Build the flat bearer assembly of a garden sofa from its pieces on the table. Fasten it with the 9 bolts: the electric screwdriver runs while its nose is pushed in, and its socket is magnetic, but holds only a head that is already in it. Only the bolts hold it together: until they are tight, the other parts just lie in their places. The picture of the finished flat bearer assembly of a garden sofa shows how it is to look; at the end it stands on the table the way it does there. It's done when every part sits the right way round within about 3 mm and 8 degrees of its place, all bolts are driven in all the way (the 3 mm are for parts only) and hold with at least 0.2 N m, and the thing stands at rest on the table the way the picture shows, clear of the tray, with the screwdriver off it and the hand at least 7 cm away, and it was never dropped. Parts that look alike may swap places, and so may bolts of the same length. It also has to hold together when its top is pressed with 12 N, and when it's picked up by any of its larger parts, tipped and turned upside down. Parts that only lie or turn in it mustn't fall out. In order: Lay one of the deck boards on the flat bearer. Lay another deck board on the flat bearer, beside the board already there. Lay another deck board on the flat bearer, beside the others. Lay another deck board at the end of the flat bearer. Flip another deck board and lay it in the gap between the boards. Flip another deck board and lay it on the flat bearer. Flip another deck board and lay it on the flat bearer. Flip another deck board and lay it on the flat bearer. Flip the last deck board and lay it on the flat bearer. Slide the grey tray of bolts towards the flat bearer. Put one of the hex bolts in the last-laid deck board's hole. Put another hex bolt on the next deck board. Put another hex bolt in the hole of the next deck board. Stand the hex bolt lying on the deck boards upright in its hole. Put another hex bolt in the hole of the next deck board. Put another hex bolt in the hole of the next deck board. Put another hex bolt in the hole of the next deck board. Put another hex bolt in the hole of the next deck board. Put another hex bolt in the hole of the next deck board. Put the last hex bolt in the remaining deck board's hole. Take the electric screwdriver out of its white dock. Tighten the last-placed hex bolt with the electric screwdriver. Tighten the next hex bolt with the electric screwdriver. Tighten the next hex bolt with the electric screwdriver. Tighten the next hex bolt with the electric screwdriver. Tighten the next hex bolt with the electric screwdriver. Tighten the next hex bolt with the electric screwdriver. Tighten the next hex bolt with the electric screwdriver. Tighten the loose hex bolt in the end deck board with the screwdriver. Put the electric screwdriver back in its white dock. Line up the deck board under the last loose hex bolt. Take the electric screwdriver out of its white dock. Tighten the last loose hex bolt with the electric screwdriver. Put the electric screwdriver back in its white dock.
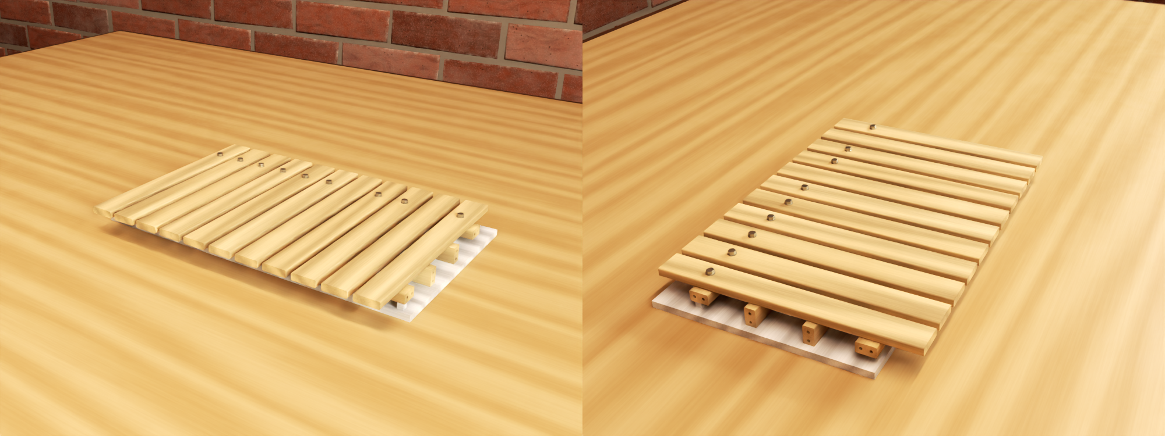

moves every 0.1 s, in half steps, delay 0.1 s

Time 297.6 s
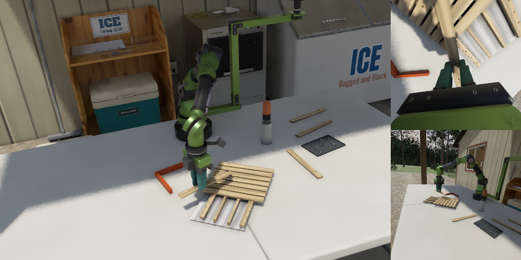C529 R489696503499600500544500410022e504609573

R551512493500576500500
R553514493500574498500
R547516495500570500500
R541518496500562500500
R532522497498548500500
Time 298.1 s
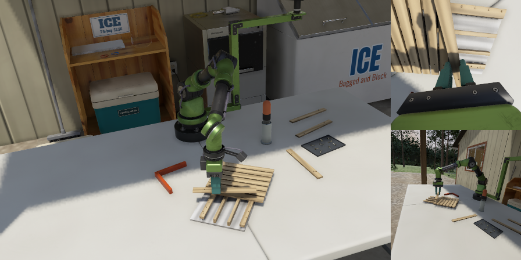C529 R502700501500600500479500402022e516617573

R522522498498532500500
R512518499500518500500
R504512498
hold
hold
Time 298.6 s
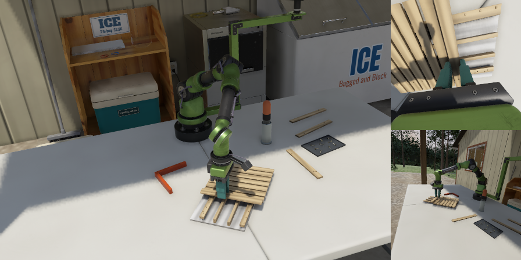C529 R505704501500600500463500407022e519620572

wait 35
R500502500
R500504500
R498508502
R498510502500502500500
R498510500
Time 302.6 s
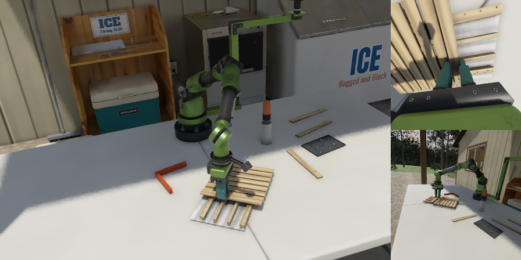C529 R505705501500600500463500407022e519620572

R498506500
R500504500
hold
hold
hold
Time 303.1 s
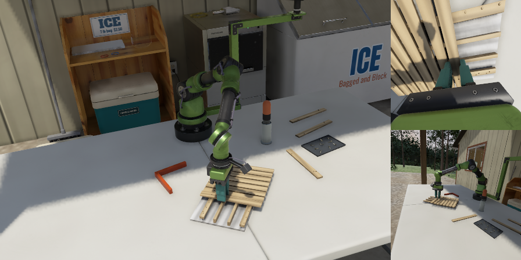C529 R505707501500600500463500407022e519621572

hold
hold
hold
hold
R500500500500500500513
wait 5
R500498500
R498490500
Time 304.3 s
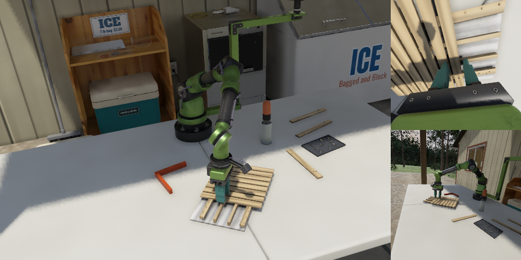C529 R505707501500600500463500407035e519621572

R498478500
R500472498
R502474498
R500484500
hold
